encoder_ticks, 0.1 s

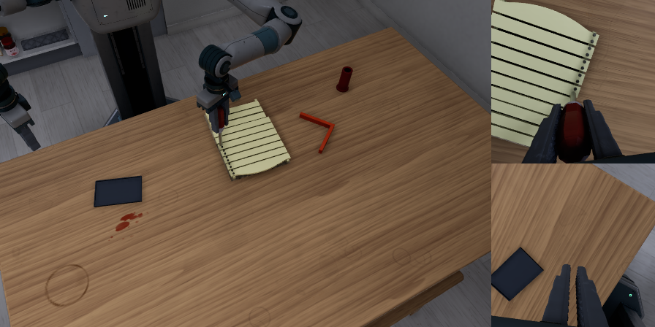R joints 112 70 -109 121 -83 88 -61, 484 -400 217, 0 0 -100, -94 -35 0, 10. L joints 72 29 -70 104 -104 104 91, 592 126 138, 2 1 -100, 36 -93 0, 32. Torso joints 674. Base. Camera 1363 -198 1133, -50 27 -82, 46 89 2
3322,2846,811,3419,1109,3050,1350,10,2869,2383,1256,3234,865,3234,3079,32,674,0,0,2048

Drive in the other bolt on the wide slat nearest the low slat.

3322,2846,811,3419,1109,3050,1350,10,2866,2384,1255,3232,867,3231,3077,0,674,0,0,2048
